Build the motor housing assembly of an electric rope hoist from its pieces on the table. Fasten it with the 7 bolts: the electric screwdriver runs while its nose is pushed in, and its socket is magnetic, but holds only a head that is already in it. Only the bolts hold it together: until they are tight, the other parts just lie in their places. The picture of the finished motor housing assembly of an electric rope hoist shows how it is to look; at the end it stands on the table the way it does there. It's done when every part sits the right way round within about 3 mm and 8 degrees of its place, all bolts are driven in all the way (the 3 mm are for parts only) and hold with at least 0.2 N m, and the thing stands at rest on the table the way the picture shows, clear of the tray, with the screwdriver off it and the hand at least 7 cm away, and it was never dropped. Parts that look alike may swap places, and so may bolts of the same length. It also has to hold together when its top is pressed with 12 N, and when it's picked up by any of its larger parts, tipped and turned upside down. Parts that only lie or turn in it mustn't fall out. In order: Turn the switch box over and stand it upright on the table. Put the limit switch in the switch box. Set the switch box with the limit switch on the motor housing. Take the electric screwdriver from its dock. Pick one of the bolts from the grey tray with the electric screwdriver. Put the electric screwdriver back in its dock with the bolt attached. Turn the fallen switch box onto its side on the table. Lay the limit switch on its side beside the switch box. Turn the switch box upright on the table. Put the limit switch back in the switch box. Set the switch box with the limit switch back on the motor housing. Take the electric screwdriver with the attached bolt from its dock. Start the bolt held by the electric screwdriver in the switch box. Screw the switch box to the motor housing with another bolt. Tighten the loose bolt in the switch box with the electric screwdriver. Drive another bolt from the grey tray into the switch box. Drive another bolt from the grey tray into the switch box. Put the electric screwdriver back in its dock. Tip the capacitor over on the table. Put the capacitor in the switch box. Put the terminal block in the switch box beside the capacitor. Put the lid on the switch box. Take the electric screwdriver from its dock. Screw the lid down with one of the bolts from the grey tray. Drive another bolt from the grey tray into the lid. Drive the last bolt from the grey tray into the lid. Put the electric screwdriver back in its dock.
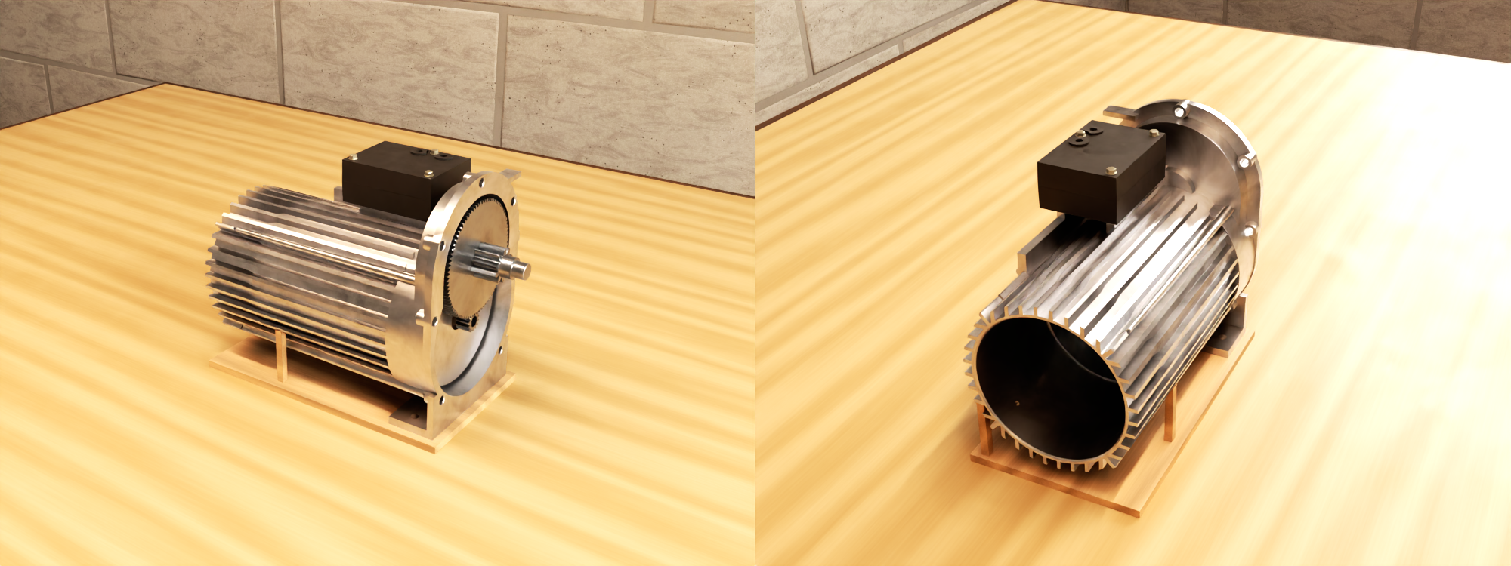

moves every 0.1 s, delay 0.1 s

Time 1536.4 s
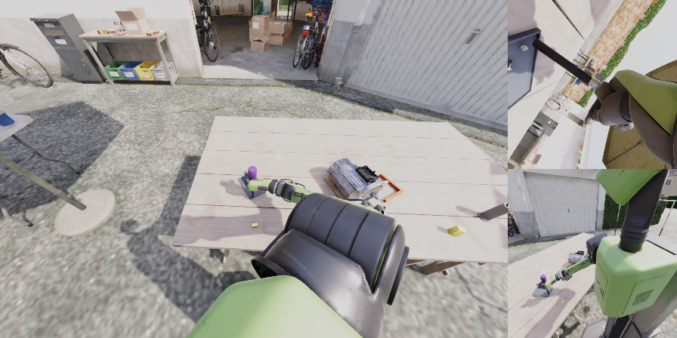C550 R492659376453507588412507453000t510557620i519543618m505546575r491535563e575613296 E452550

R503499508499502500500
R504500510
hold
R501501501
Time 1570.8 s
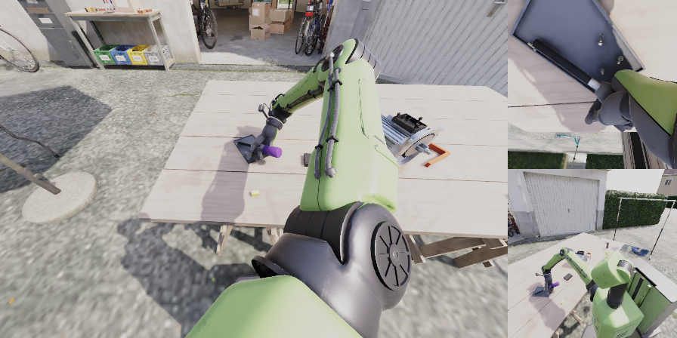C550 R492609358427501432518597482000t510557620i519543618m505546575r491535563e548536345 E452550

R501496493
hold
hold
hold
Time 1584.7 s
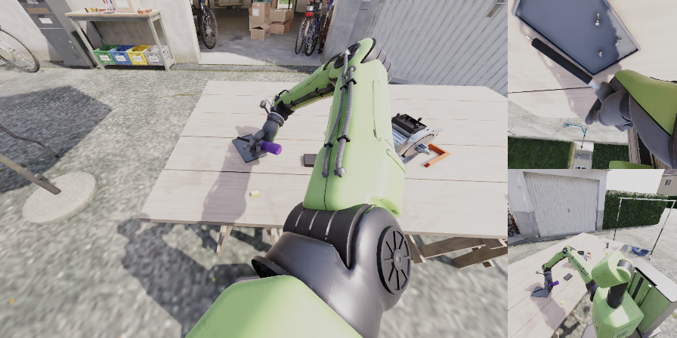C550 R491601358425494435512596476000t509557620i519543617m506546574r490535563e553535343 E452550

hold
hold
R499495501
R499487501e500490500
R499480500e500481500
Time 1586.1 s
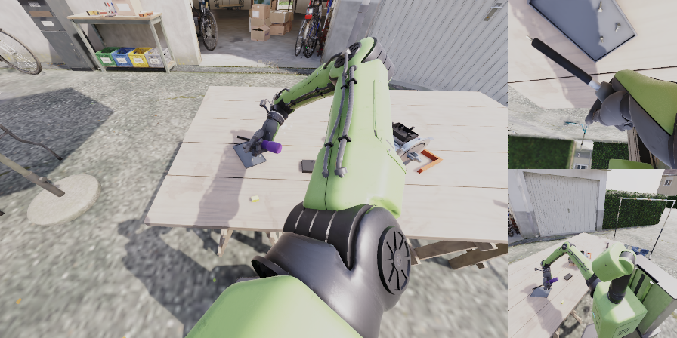C550 R491600358425493434512596476000t509557620i519543617m506546574r490535563e553535343 E452550

R501500501500501499500 B500500491
R508501504500502500500 B500500477
R518503508499504501500 B500500460
R524505511498505501500 B500500447
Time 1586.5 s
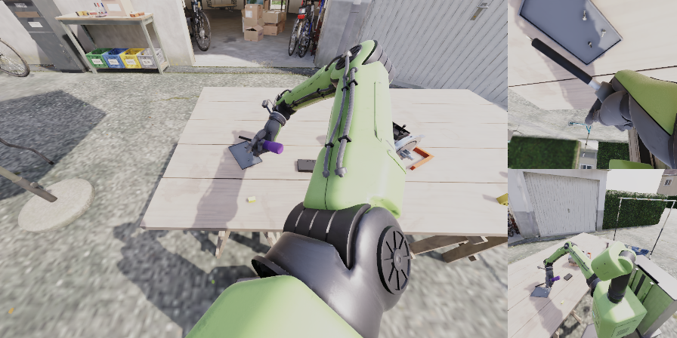C550 R494602359424492436511596475000t509557620i519543617m506546574r490535563e552536344 E452550

R525506511498504501500 B500500438
R521504509499503500500 B500500433
R514503506499503500500 B500500432
R506501502 B500500436
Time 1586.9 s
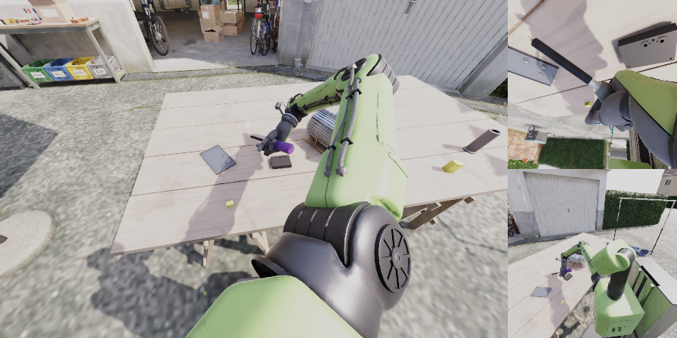C550 R503604364420489441508596472000t509557620i519543617m506546574r490535563e555541343 E452550

R498499499 B500500443
R489497497501498499500 B500500456
R480496494502496498500 B500500470
R474495491502495498500 B500500487
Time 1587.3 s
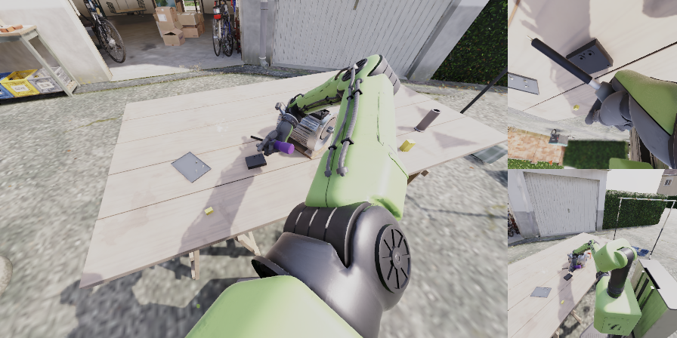C550 R501604363420489441508596472000t509557620i519543617m506546574r490535563e557541342 E452550

R473494490503495498500
R477494491503496498500
R486496493502498498500
R494498497
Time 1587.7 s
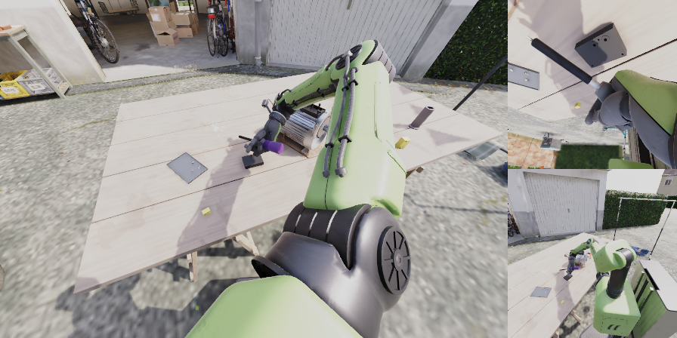C550 R492601358424493435512596476000t509557620i519543617m506546574r490535563e554536343 E452550

hold
R499500501500500499500
hold
R499500500
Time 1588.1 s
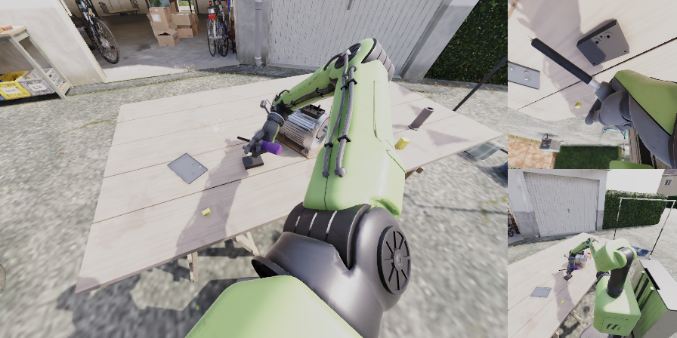C550 R491601358424494435512596476000t509557620i519543617m506546574r490535563e553535343 E452550

hold
R500499500
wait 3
R499497506500503497500
R500495514500506495500
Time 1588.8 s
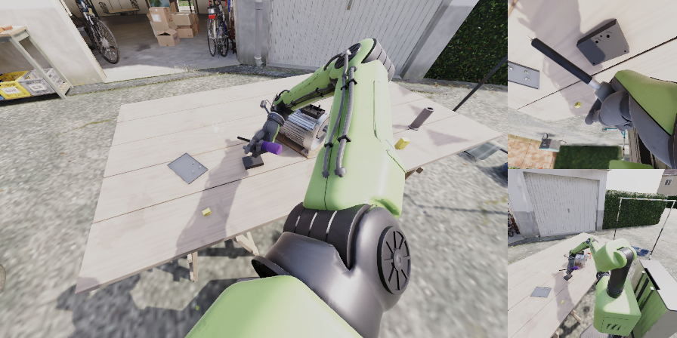C550 R491601358424493435512596476000t509557620i519543617m506546574r490535563e553535343 E452550

R501492522500510493500
R501488529499513491500
R502486531499515491500
R503485530499516492500
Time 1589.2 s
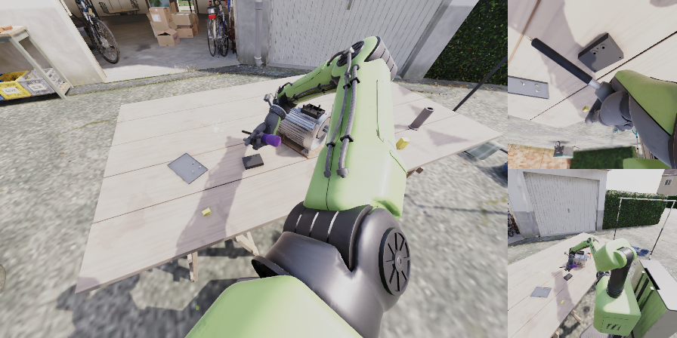C550 R491598368416500446518595473000t509557620i519543617m506546574r490535563e554534343 E452550

R505484530498516492500e504497498
R506484530497516493500
R507484529497516494500
R509482528497516494500
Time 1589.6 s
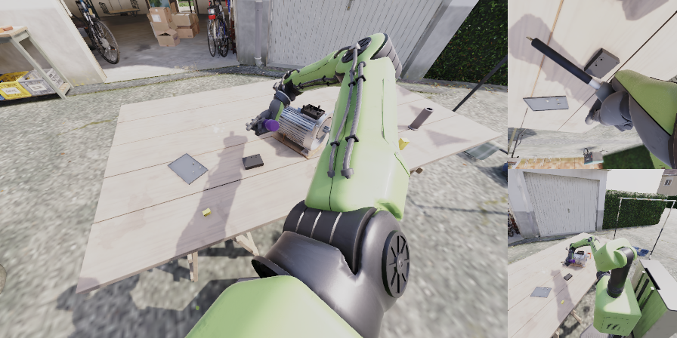C550 R493593382406509468521591465000t509557620i519543617m506546574r490535563e555533342 E452550

R510481527496517495500
R510479527496517496500
R511478526496516496500
R512478524496516497500
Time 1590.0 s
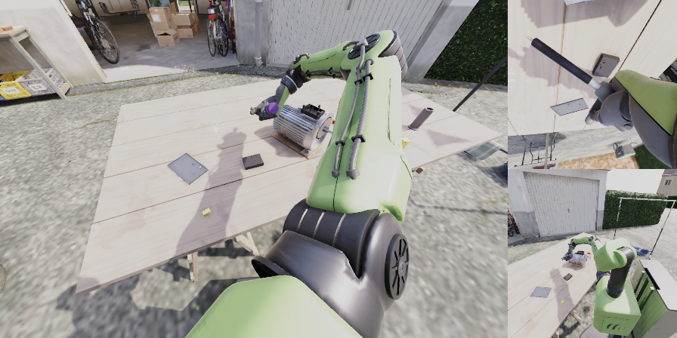C550 R498585395401514492517588455000t509557620i519543617m506546574r490535563e557532341 E452550

R513479522495516498500
R515479521495517498500
R517479520494517499500e504500498
R519481518494516500500
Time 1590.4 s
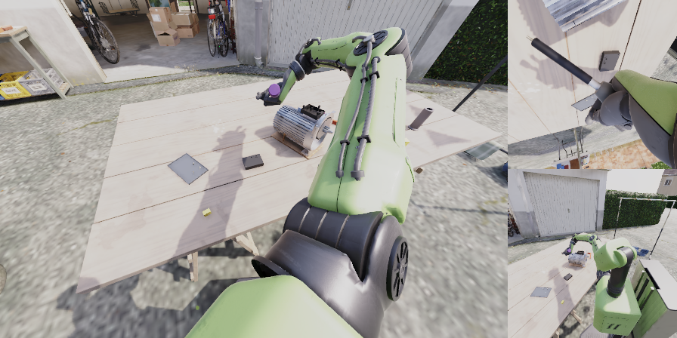C550 R504577406403518515507583445000t509557620i519543617m506546574r491535563e558531340 E452550

R522483516493515501500
R525483513492515501500
R527486510491515502500
R528487509491515502500
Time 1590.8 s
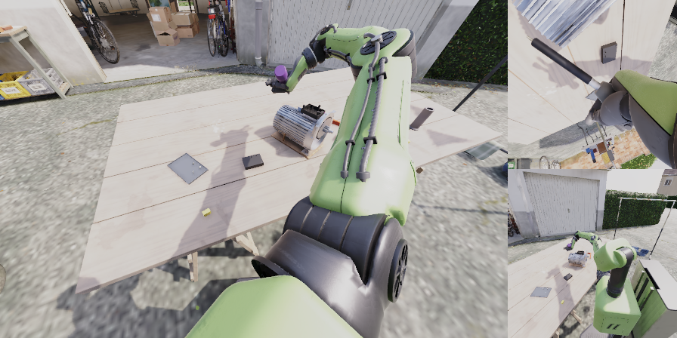C550 R515568414409520536492577436000t509557620i519543617m506546574r491535563e560531339 E452550

R529488508491515503500
R529489506490514503500
R529490504490514503500
R530491502490513504500
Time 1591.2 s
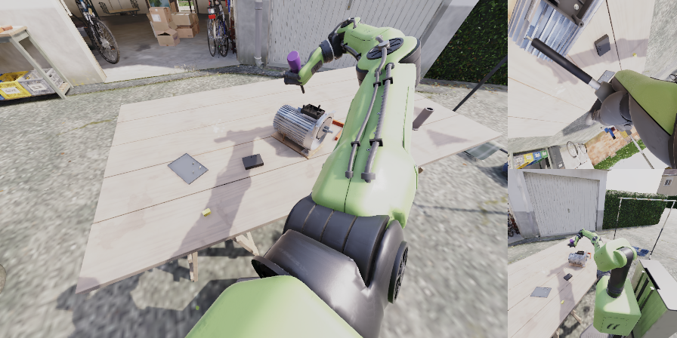C550 R528564419418522552473566430000t509557620i519543617m506546574r491535563e563533338 E452550

R530493501490513505500
R529494500490513505500
R528494499489513505500
R528494497489513505500
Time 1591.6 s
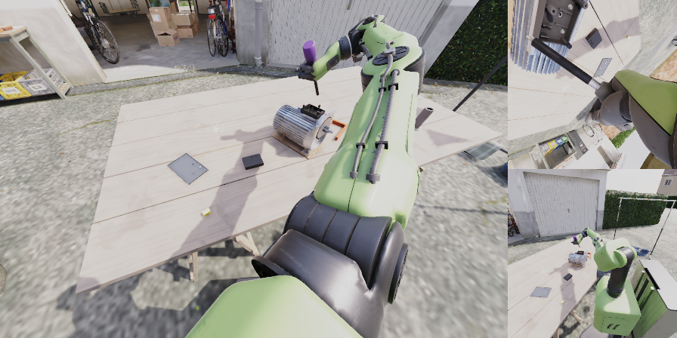C550 R542561420428525564454553428000t509557620i519543617m506546574r491535563e566536337 E452550

R528495495489512505500
R527496495489512505500
R523497495491510505500
R517498495493508504500
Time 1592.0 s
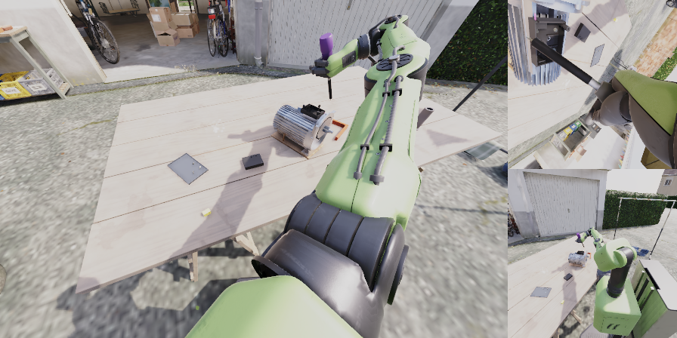C550 R555560419438531572437536431000t509557620i519543617m506546574r491535563e568539336 E452550

R509498496496504502500
R502499498
R500499499499501500500
hold
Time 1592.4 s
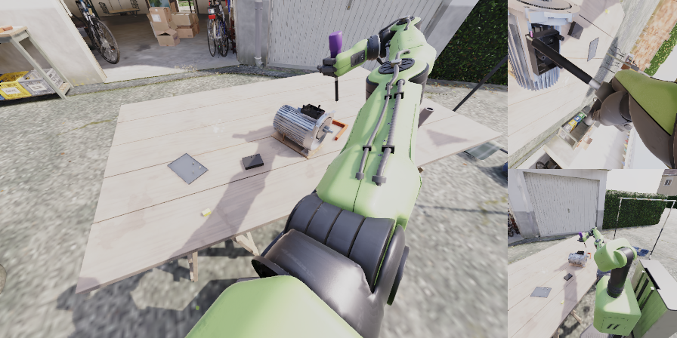C550 R560559417442533575431529434000t509557620i519543617m506546574r491535563e569540336 E452550

Rt512526485
R499499499
hold
hold
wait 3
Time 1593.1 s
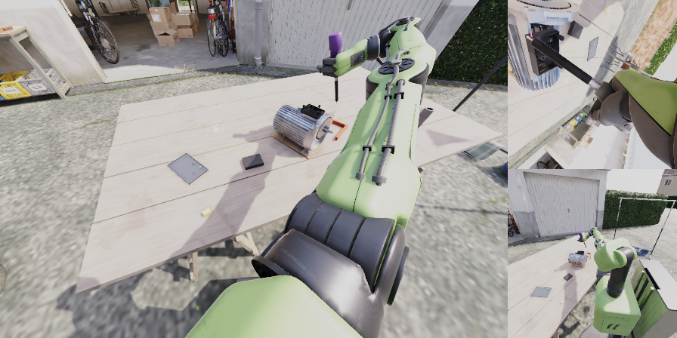C550 R560559418443533575430528434000t509557620i519543617m506546574r491535563e569540336 E452550

hold
hold
hold
hold
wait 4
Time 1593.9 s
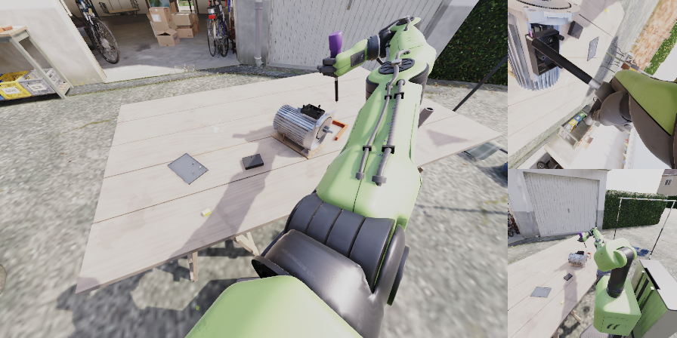C550 R560559418443533575430528434000t509557620i519543617m506546574r491535563e569540336 E452550

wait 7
R499496498
R499489498e500491500
R499484499e500485500
R499486499
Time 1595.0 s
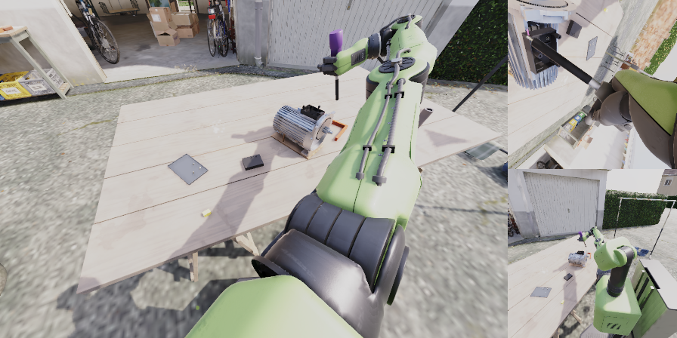C550 R560558417443533575430528434000t509557620i519543617m506546574r491535563e569541336 E452550

R500494498
R500498499
hold
hold
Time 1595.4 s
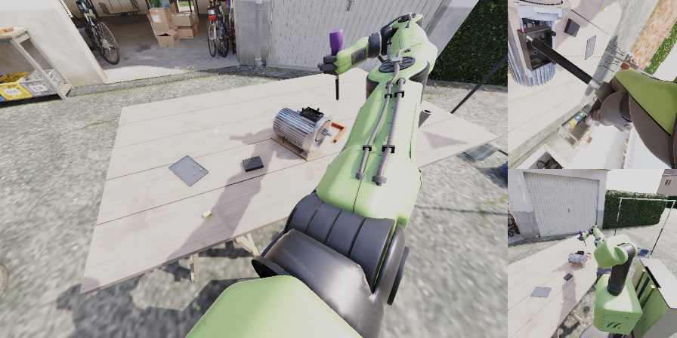C550 R560558417443533575430529434000t509557620i519543617m506546574r491535563e569540336 E452550

hold
hold
hold
R500499499500500501500
R502496499501502506500
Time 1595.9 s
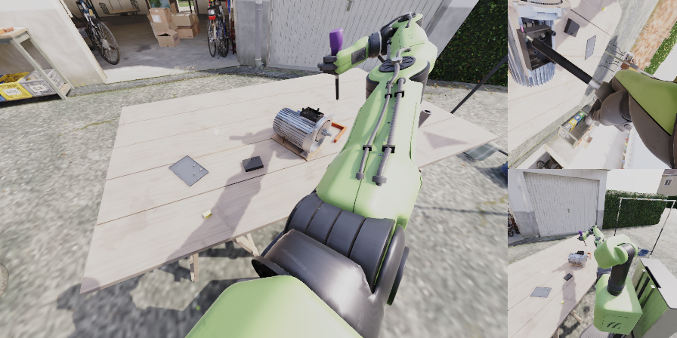C550 R560558417443533575430528434000t509557620i519543617m506546574r491535563e569539336 E452550

R506493500502503511500
R508492500502504513500
R508492501503504514500
R507493502503504514500
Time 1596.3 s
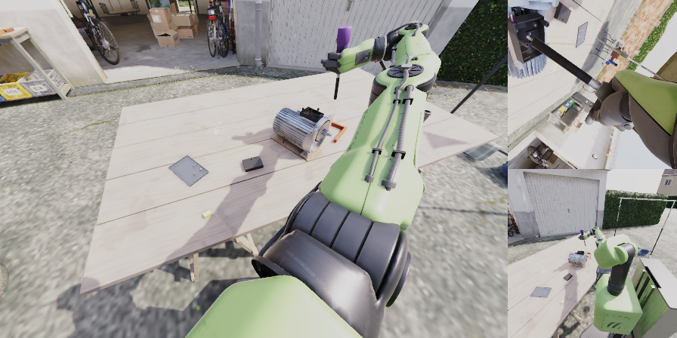C550 R563555418442521579423518439000t509557620i519543617m506546574r491535563e572542334 E452550

R505493503502504513500
R497495505502502510500
R487497507502500507500
R481497508
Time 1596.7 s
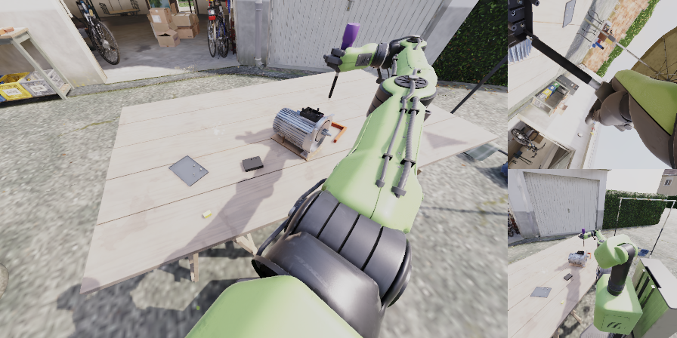C550 R563552420443507582418506443000t509557620i519543617m506546574r491535563e574547333 E452550

R478498509
R477498509
R479499508
R488506504
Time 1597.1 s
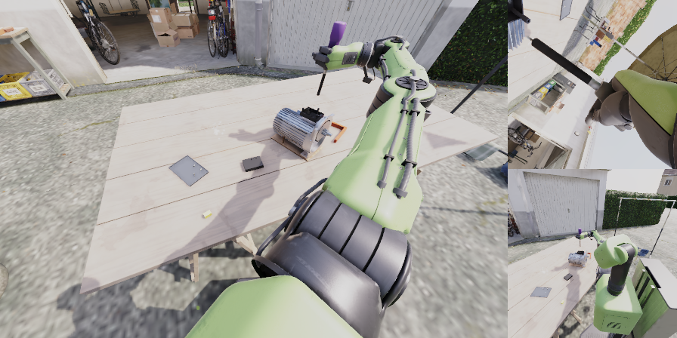C550 R553552425442505582419506442000t509557620i519543617m506546574r491535563e575547333 E452550

R496513500
R500516499
R500516499
R499516499499500500500
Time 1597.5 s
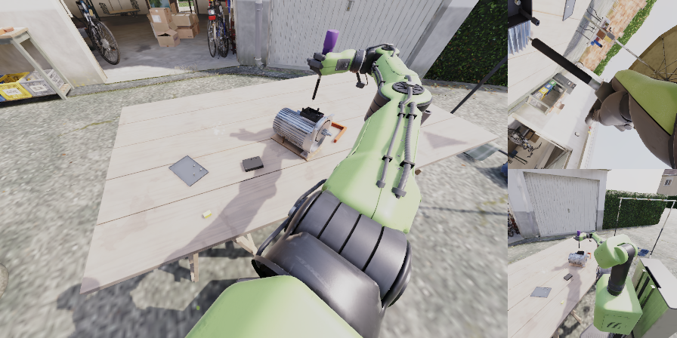C550 R551558425442505582419505442000t509557620i519543617m506546574r491535563e575550333 E452550

R499515498
R500508499
hold
hold
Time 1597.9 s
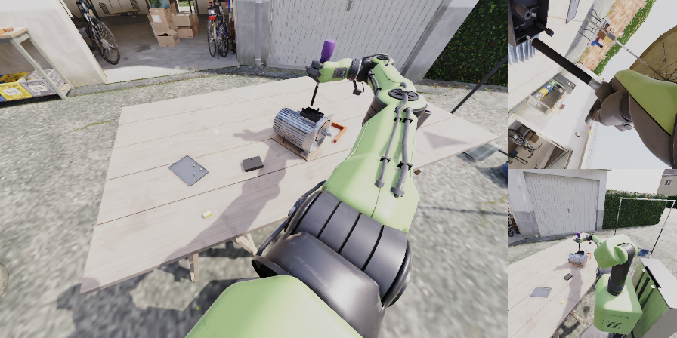C550 R551563425442505582419505442000t509557620i519543617m506546574r491535563e575553333 E452550

hold
hold
hold
hold
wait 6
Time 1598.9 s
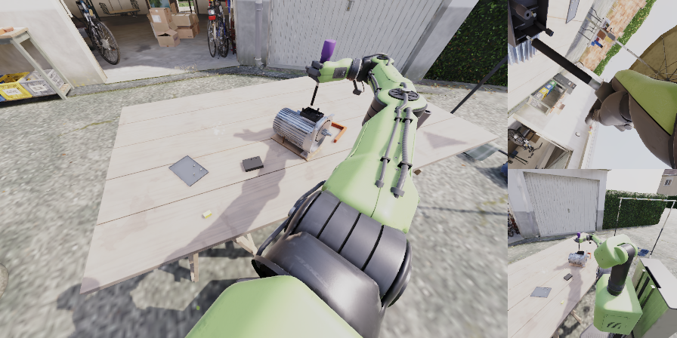C550 R551563425442505582419505442000t509557620i519543617m506546574r491535563e575553333 E452550

hold
hold
hold
hold
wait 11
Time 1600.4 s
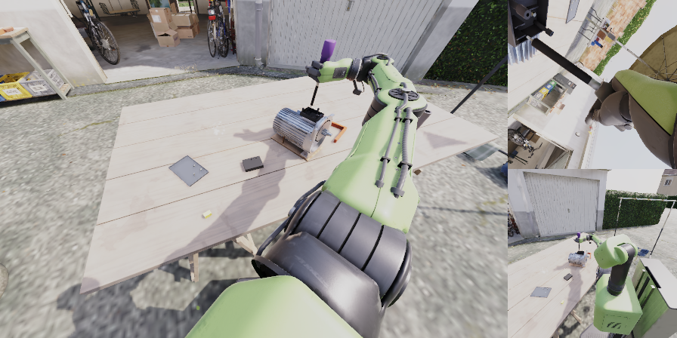C550 R551563425442505582419505442000t509557620i519543617m506546574r491535563e575553333 E452550

R499501498
R499504498500499499500
R499506498
R499505499
R499505499
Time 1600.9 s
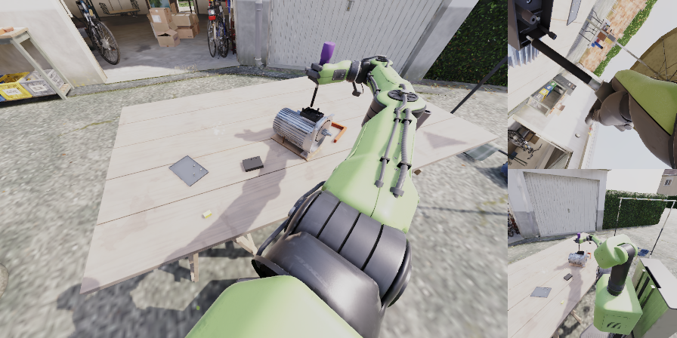C550 R551565425442505581419506441000t509557620i519543617m506546574r491535563e575554333 E452550

R499504499
R499503499
R500502499
R500501499
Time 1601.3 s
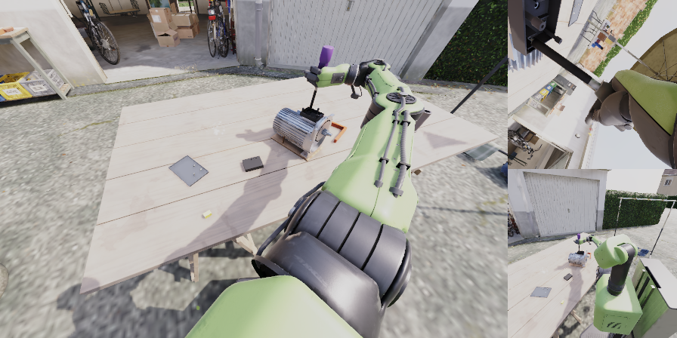C550 R551567425442505581419506441000t509557620i519543617m506546574r491535563e575555333 E452550

hold
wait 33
R501499500
R502499501499501500500
hold
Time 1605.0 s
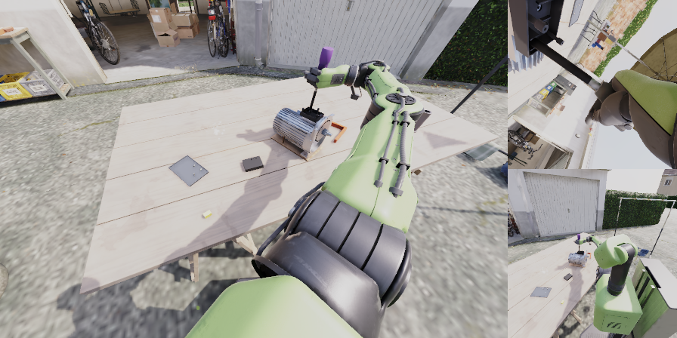C550 R551568425442505581419506442000t509557620i519543617m506546574r491535563e575555333 E452550

hold
R500499499
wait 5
R500500500
R500501500
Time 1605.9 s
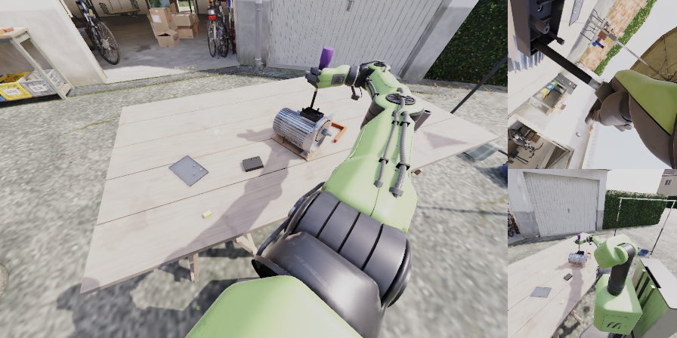C550 R552568425443506582418505442000t509557620i519543617m506546574r491535563e575556333 E452550

R500503499500500499500e500502500
R500502500
R500500499
hold
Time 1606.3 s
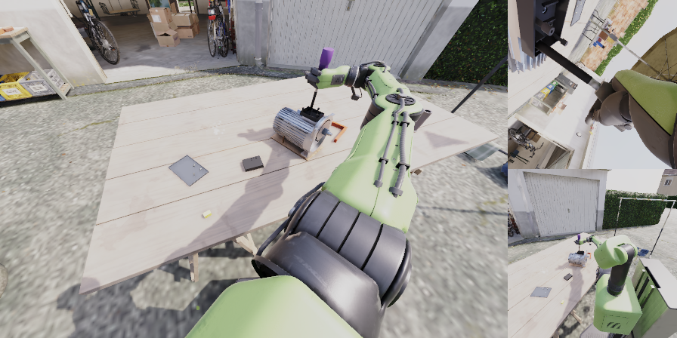C550 R552569425443506582418506443000t509557620i519543617m506546574r491535563e575556333 E452550

R500500500
hold
hold
hold
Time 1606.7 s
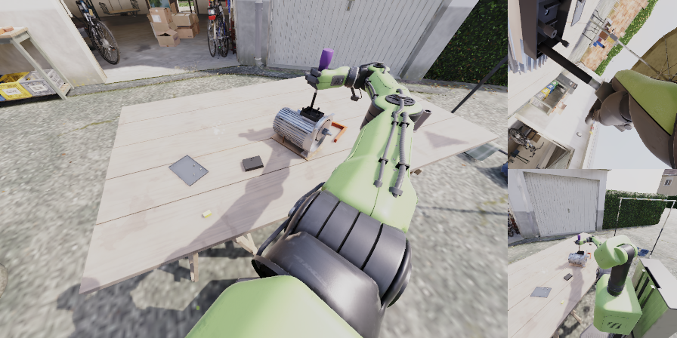C550 R552569425443506582418506443000t509557620i519543617m506546574r491535563e575556333 E452550

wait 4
R500500499
R500502500
R500503500e500501500
hold
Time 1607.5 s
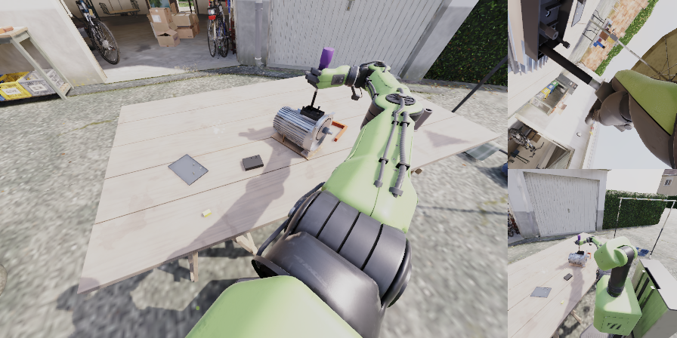C550 R552568426443506582418506443000t509557620i519543617m506546574r491535563e575555333 E452550

R500501500500500500500
hold
R500501500
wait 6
R500502501
R500504501500501500500
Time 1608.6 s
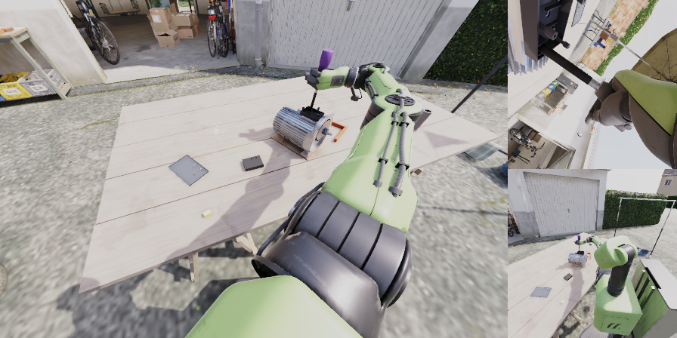C550 R552569426443506582418506443000t509557620i519543617m506546574r491535563e575556333 E452550

R500506501
R500506502500501500500
R500506502
R500505501
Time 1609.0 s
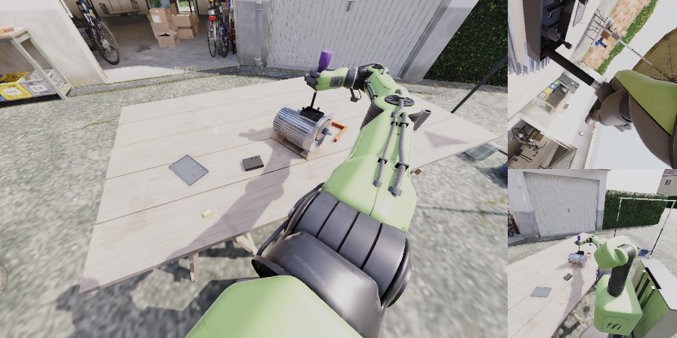C550 R552570426444507583417506444000t509557620i519543617m506546574r491535563e575556333 E452550

hold
hold
hold
hold
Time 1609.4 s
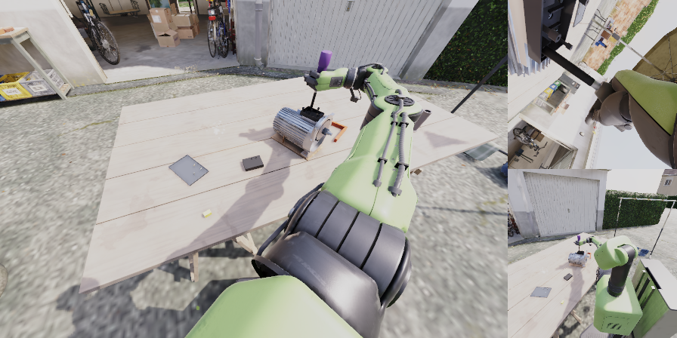C550 R552571426444507583418506444000t509557620i519543617m506546574r491535563e575556333 E452550

R501502500
R501499500
R501499500501500501500
R500500500
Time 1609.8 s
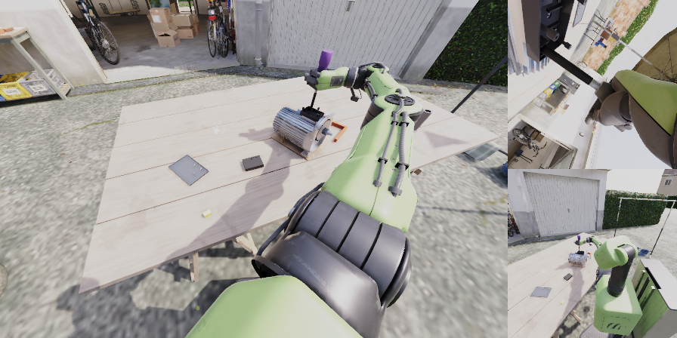C550 R552570426444507582418506443000t509557620i519543617m506546574r491535563e575556333 E452550

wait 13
R500501500
hold
hold
hold
hold
hold
hold
hold
hold
hold
hold
hold
hold
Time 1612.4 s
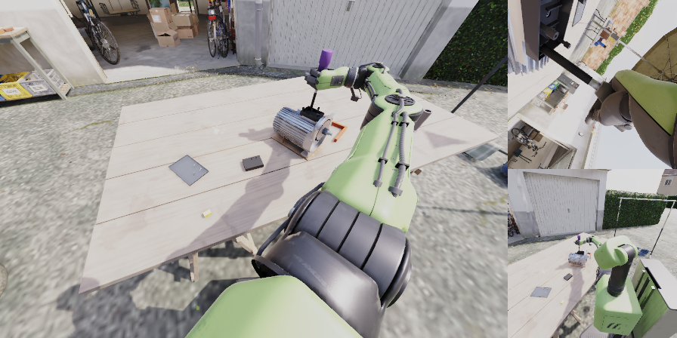C550 R552570426444507582418506443000t509557620i519543617m506546574r491535563e575556333 E452550

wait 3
Rt513526485
R500502500
R500503500
R500505501
R500506501
R500506501
hold
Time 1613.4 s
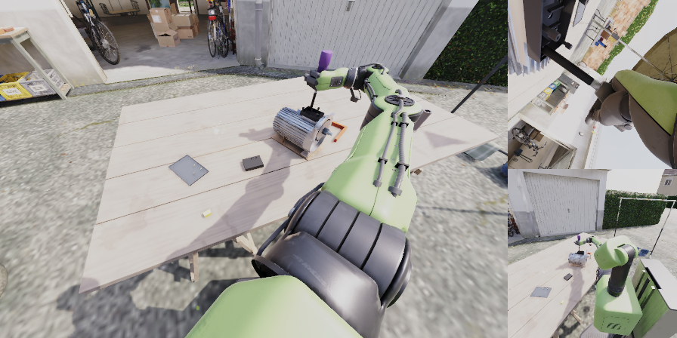C550 R552570426444507583418506444000t509557620i519543617m506546574r491535563e575557333 E452550

R500505502
hold
hold
R501504501501500501500
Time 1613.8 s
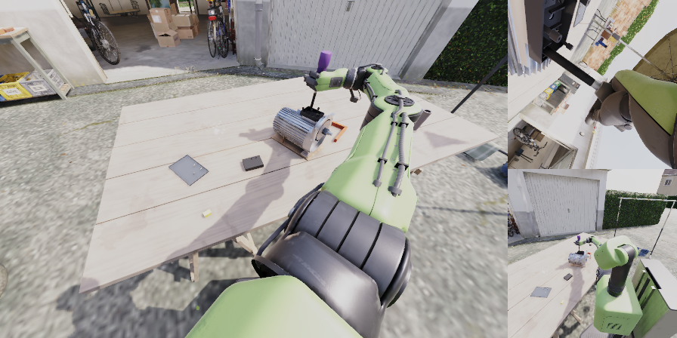C550 R552571426444507583417506444000t509557620i519543617m506546574r491535563e575557333 E452550

hold
R500504501
hold
R501504501
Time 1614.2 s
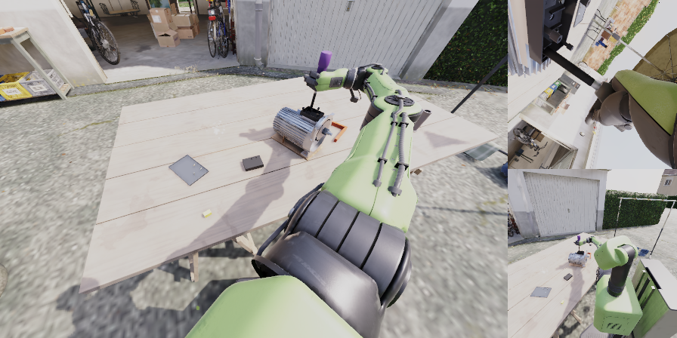C550 R552571426444507583417506444000t509557620i519543617m506546574r491535563e575557333 E452550

hold
hold
hold
hold
